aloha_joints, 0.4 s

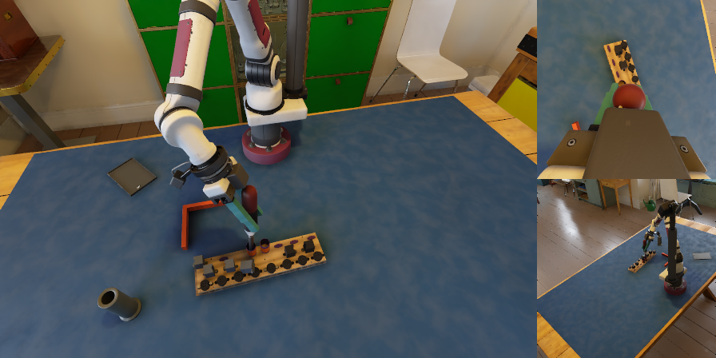R joints 30 24 111 21 58 -142, 380 -87 161, 25 39 -89, 93 -34 11, 30. Camera 654 -94 614, -63 9 -77, 18 98 -3
[0.516, 0.411, 1.940, 0.367, 1.020, -2.479, 0.38]

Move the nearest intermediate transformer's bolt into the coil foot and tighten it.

[0.549, 0.467, 1.835, 0.310, 1.157, -2.489, 0.00]
